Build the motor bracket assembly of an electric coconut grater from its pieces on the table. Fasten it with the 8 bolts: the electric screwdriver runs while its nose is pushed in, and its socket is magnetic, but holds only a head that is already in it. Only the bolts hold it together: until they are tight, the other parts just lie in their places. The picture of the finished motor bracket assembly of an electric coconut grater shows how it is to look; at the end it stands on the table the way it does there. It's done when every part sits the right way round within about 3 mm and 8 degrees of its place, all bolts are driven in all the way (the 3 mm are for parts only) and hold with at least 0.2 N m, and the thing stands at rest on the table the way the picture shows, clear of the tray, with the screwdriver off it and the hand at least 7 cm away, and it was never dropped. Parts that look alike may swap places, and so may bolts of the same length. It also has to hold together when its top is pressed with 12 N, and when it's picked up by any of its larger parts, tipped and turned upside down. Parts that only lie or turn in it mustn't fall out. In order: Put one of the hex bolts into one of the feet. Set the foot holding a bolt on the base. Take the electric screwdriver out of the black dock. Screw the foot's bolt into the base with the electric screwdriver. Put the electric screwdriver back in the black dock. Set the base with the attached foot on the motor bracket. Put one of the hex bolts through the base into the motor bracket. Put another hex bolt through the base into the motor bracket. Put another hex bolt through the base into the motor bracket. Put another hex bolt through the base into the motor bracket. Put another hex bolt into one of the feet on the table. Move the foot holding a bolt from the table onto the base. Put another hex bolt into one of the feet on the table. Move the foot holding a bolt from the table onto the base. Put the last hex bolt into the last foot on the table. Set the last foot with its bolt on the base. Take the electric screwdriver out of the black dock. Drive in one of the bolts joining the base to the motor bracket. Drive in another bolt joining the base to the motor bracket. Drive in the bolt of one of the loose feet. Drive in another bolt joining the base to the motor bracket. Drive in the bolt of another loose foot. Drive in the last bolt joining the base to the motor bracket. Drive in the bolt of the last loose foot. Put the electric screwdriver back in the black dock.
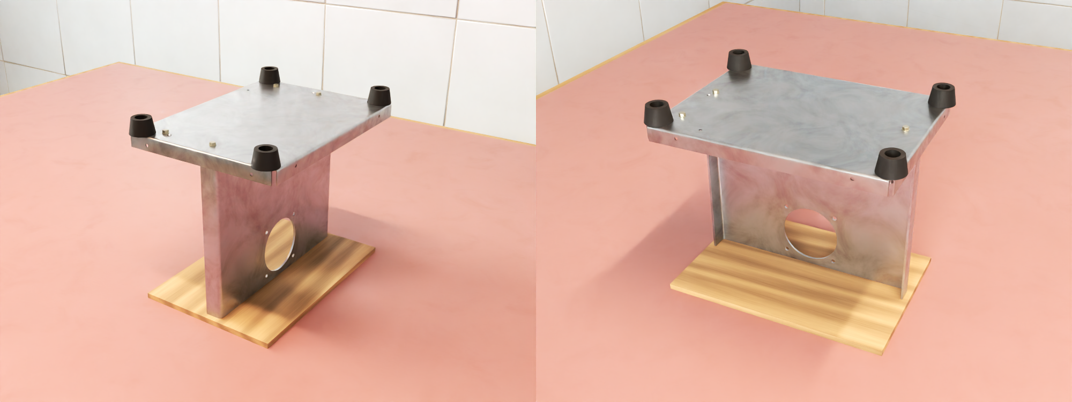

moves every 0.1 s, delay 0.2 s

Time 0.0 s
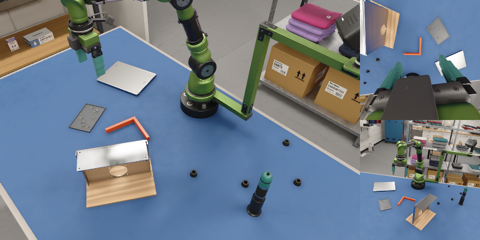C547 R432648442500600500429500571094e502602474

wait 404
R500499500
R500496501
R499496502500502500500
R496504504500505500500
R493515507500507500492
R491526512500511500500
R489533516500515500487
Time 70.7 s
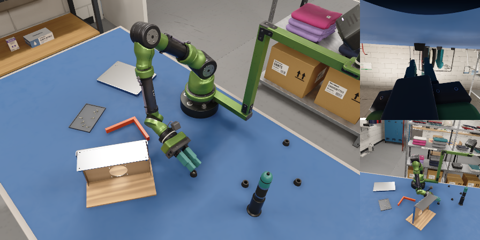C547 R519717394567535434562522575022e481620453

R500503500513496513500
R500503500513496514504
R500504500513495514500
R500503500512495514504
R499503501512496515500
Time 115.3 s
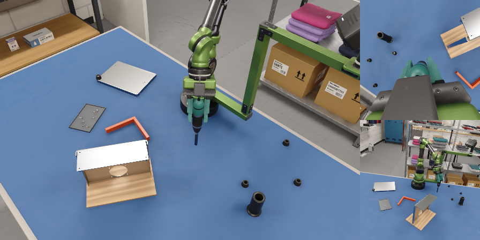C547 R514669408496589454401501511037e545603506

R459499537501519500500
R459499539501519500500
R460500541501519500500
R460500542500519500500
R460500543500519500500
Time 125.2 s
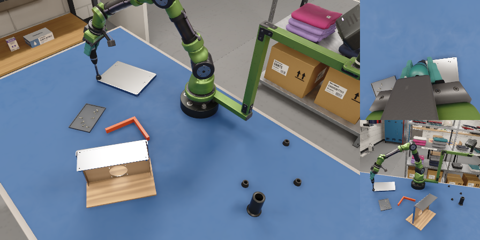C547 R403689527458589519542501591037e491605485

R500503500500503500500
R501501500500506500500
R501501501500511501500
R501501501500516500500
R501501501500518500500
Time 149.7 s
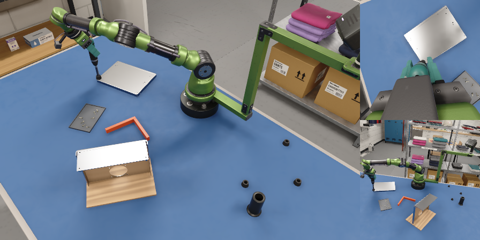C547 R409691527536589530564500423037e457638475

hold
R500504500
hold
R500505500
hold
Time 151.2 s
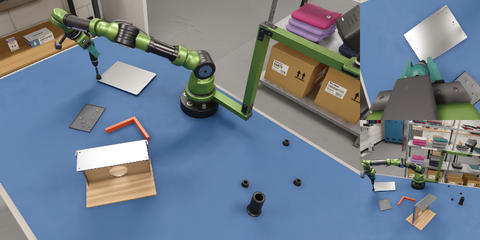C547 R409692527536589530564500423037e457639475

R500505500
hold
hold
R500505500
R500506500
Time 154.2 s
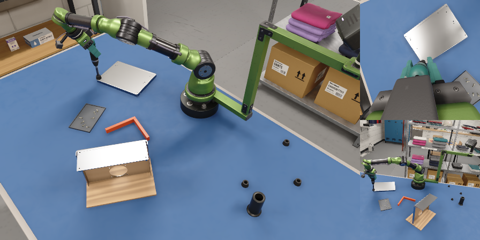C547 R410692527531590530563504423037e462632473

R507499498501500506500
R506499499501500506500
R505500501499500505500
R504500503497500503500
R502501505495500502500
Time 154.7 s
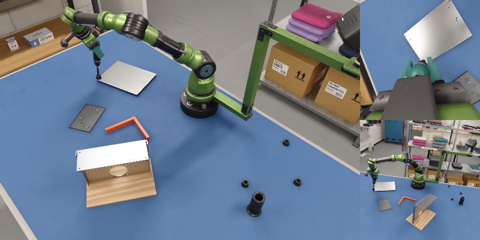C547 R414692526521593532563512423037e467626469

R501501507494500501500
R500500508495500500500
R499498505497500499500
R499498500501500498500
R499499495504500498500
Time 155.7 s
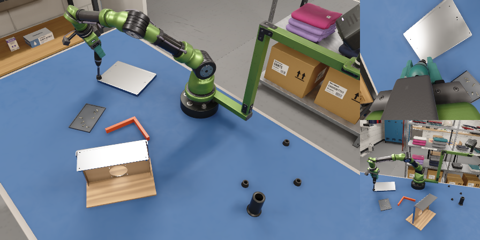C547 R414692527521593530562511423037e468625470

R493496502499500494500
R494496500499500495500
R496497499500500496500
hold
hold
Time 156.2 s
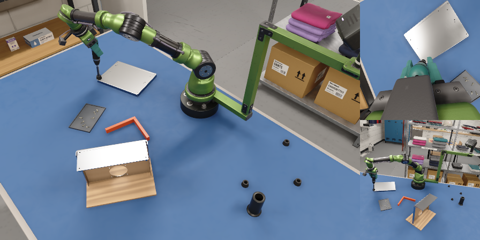C547 R411690527529591529563504422037e462631474

hold
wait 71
R500498500
R500493500
R501487499500499500500
R505483494500496500500
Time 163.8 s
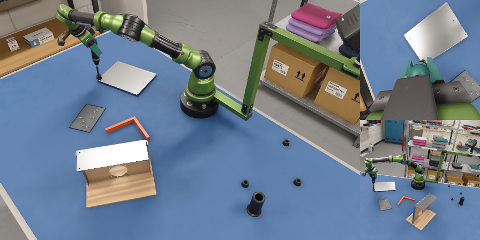C547 R411689527529591529563504422037e462631474

R511482487500493500500
R520484479500489500500
R526487471500485500500
R530489466500482499500
R531489465500481499500
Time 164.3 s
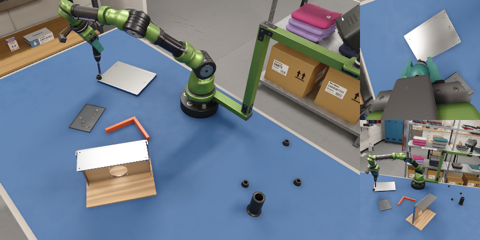C547 R419681519524591533575505434037e475619466

R533488463500481499500
R535488462500481499500
R535489462500481499500
R535489463500481499500
R535489463500481499500
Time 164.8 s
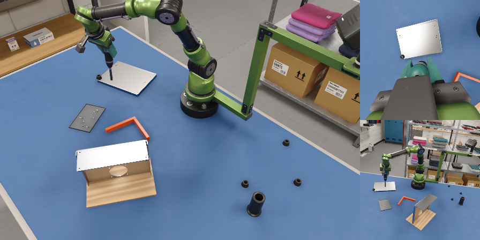C547 R437675500511591540593505464037e505603465

R535490461500481499500
R534490460500481499500
R534489460500481499500
R535489460500481499500
R536490459500481500500
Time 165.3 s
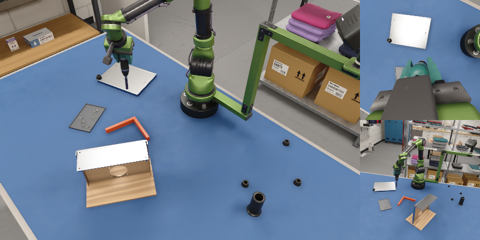C547 R453671482498591542600504496037e521598495

R536491458500482500500
R536492457501482499500
R536492457501482499500
R537494458500482500500
R537495459500482500500
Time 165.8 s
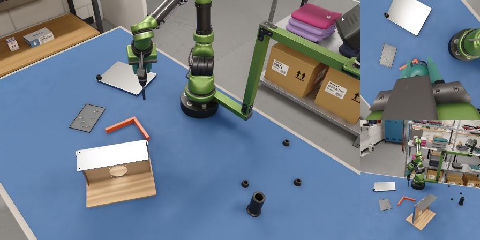C547 R472666460484590540595503530037e522599502

R537496460500482499500
R538496459500482499500
R540496459500483500500
R540495458500483500500
R540496457500482500500
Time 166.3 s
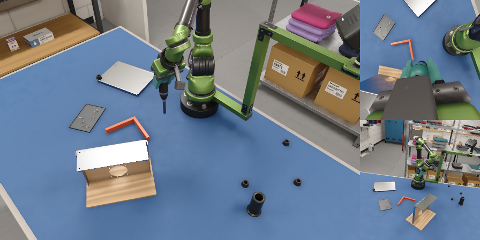C547 R494664437471590532578503562037e522598494

R539497457500482500500
R538498458501482500500
R538498457501482499500
R537497456500482500500
R536498455500482500500e507505464
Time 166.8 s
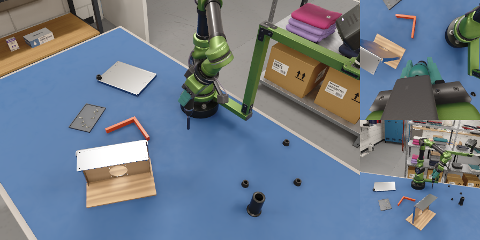C547 R513663417463590523557502582037e526598478

R536499454500481500500
R537501454500481500500
R541502455501481500500e508513460
R539503456501481500500
R537503455500481500500e509519459
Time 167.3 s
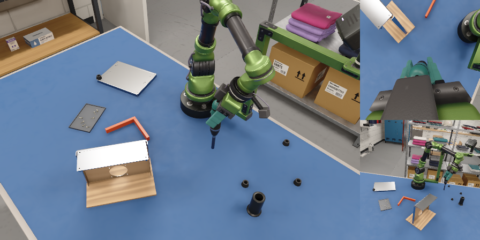C547 R533663394456589510526502597037e531603458

R539503454500481500500e510524458
R538503454500481500500e511529456
R536503457500482500500e513532460
R532503461500483500500e516533465
R525506470500487500500e514528473
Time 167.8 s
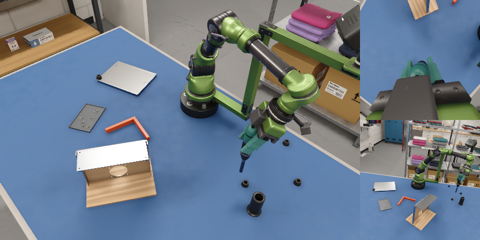C547 R555664369455589494489500599037e537616436

R517511478500491500500
R508517487500495500500
R503524494e494508491
R500528499
R500530501500500500500
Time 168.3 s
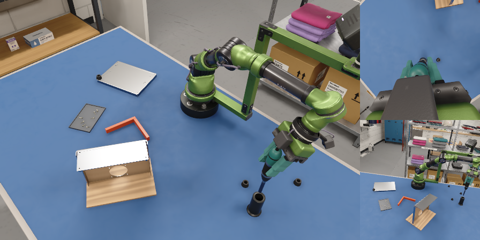C547 R563672359455589488474500597037e541626427

R501531501
R501531500
R500525500
R500516501
R500508501
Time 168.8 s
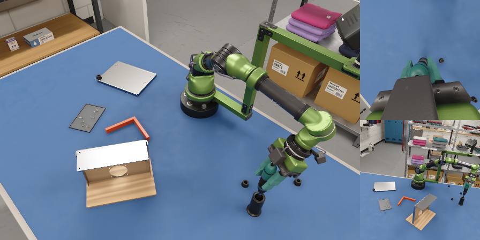C547 R563687359455589488474500597037e537629424

hold
hold
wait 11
R501500500
R501503501499500499500
R500505501
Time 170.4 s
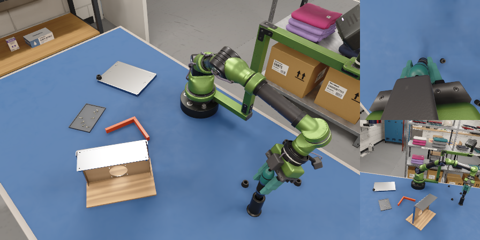C547 R563690360455589488474500597037e537629423

R499507500
R500508500
R501508500
R501506500
hold
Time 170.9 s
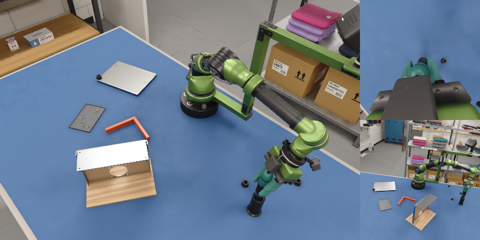C547 R563694360456589487474501597037e536630423

R500501500
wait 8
R500499500500500500525
R500500500
hold
hold
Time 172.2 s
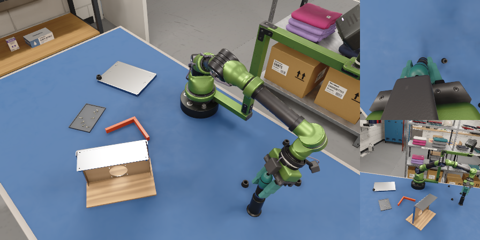C547 R563695360456589487474501597037e536630422

hold
hold
hold
hold
hold
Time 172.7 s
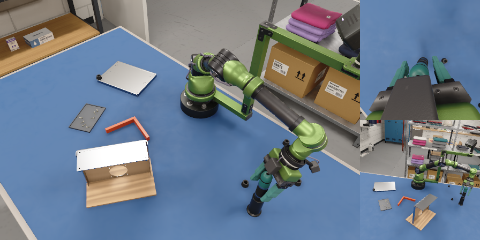C547 R563695360456589487474501597062e536630422

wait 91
R502497501
R505491502
R507482502
R509474502499500500503e506495505
R502473500499499499500
R490478496499499498500
R473483491499499497500
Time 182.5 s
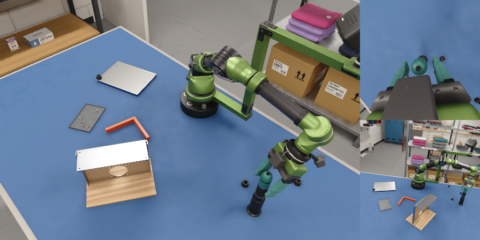C547 R566686360457589486473502596062e538628425

R460487487499498496493
R452488485498498496500
R450490487498498496491
R449491489498497495500
R448491489498497495500e464494510
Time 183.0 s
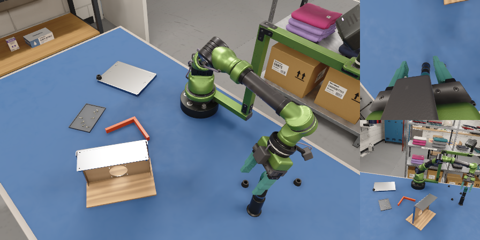C547 R545678354464592483471507595056e523622429

R446491491499498495500
R445491494499498495496
R446491499498497495500
R448492505498497495500
R449492509498498496500
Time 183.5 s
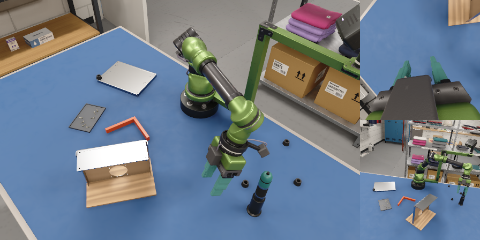C547 R520674350473594479467512594052e506619436

R449492513499498496496e472495524
R451494517499497495500
R452496521499497495500
R453497525499498496500
R455499528499498496496e479496532
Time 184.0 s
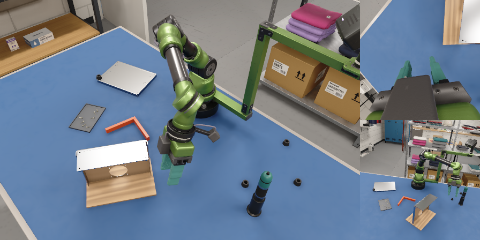C547 R490670357483595474463518591048e491615449

R458500531499498496500
R460501534499498497500
R462500537500498497500
R463500539500498497497e489498535
R466500541500498497500
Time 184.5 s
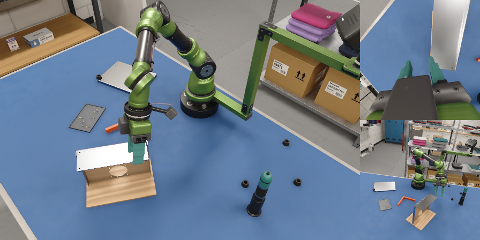C547 R467670374491596472461522589044e483612467

R468501545500498497500
R471502547500498497500e498499538
R473503547500499497496
R476504545500498498500
R479505542501497498500e525485513
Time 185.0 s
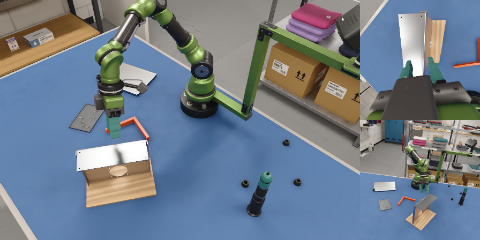C547 R451670398497595470459526588037e480612487

R480505540501497498500e540476495
R478503542500497498500e537480490
R476505546499496498500
R477506549499494498503
R479508550500493498500
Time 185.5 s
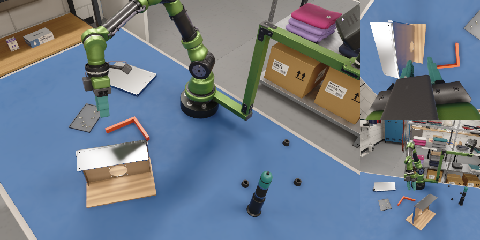C547 R439673421502595470455528585037e494604490

R480509549501492498500
R479512549501491498496e492504501
R480513549500489498500e489505500
R482514548500488498500e486507501
R482516550501488498500e483509502
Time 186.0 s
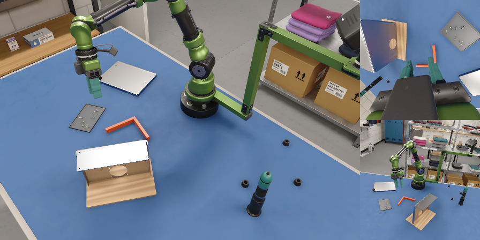C547 R428677444509595471445530578040e492605491

R482516550501487498500e480511502
R482517550501486499500e477514502
R483520550501485499500e475516501
R485523549501483498500e474519500
R486524547501482498500e473521502
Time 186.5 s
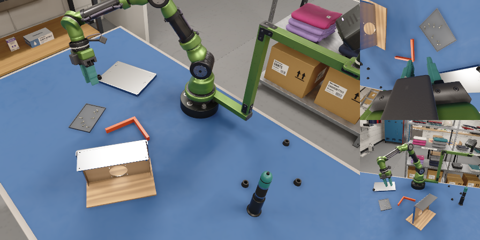C547 R417687474520595475428531561035e481612492

R488524547501482499500e475522504
R489524547501481499500e477523505
R491524545501480499500
R492524542501480499500e481523508
R493524540501481500500e482523505
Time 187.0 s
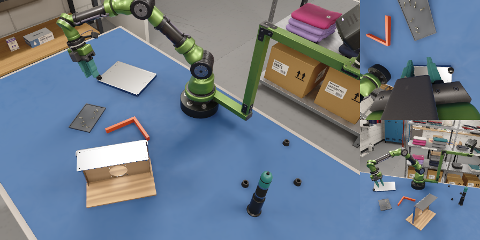C547 R411699496529594484413533537035e468624494

R492524538501481500500
R492525538501481500500e484525506
R493525537501482499500
R495524530501485500500
R496523522501490500500
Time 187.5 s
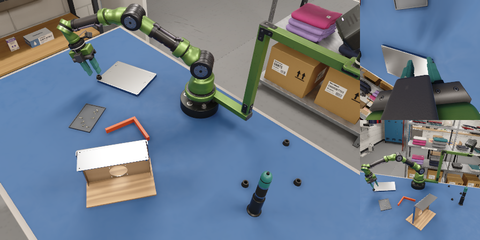C547 R407712517534594496406534505035e459637498

R497519511501494500500
R499514504
R500507500
R500503500
hold
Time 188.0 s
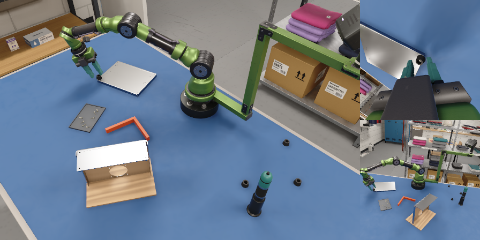C547 R406722525535594502406535493035e456643500

hold
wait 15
R501501500
R502504500
R502507500
R503509500
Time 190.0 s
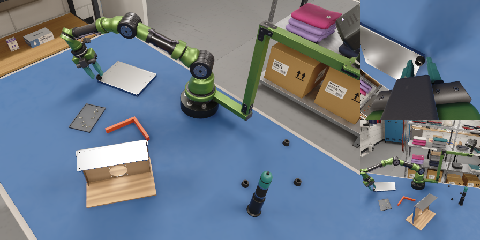C547 R406723525534594502406535493035e456643500

R504509501
R503507501500500501465
R502505500
hold
hold
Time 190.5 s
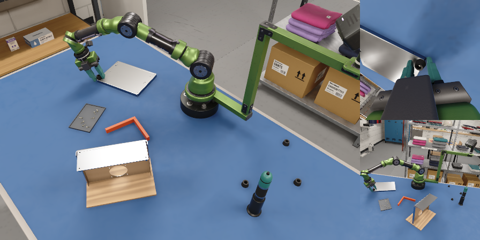C547 R408727525534594502406534493029e456643501

hold
hold
hold
hold
hold
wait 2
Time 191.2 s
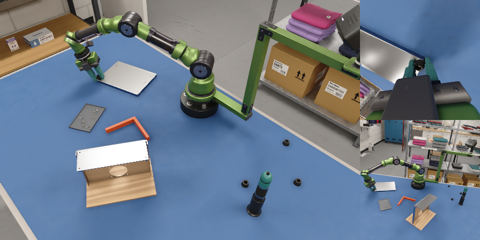C547 R407727525533595502406533493026e457642501

hold
hold
hold
hold
hold
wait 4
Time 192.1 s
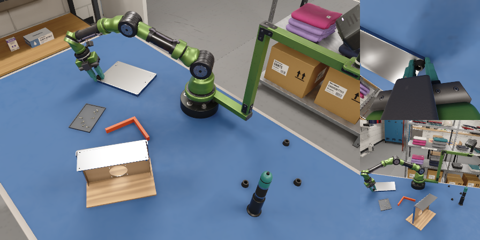C547 R407727525532595502406533493026e457642501

hold
hold
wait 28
R501499500
R501497500500500500500
R501492500500500501500
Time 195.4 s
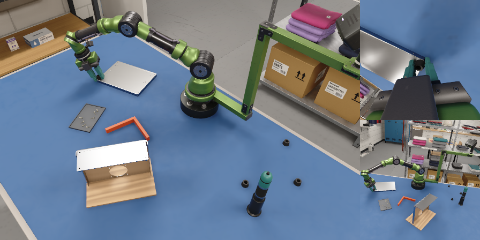C547 R407727525532595502406533493026e457642501

R501488500500500503500e506487495
R502483500500500505500
R503478501500500507500e512476490
R505474501500500508500
R507471500500500510500e522469490
